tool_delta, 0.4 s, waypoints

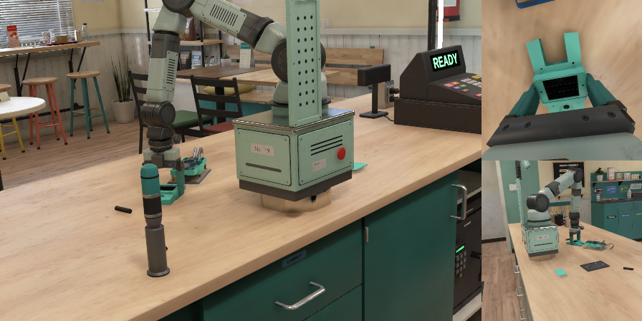R -244 533 1716, 0 100 0, 98 0 -20, 85. Camera 552, -1 26 97, 100 5 0

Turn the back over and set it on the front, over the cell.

R506500460500500500492
